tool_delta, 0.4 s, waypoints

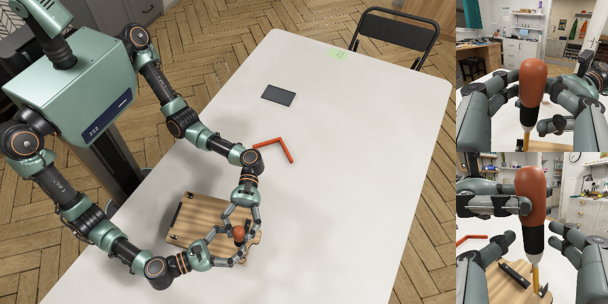R -19 871 274, 92 1 38, 39 -2 -92, 44, tips 0 -31 145, 12 30 146, -12 30 146. L -13 827 276, -21 3 -98, -98 -4 21, 26, tips 0 22 144, 12 -21 146, -12 -22 146. Base. Camera 1088, -4 83 56, 100 5 0

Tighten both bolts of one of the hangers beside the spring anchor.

R500500500500500500501t500500500i500500501m500500500 L501500500500500500485t500468484i500525489m500526489 B500500500
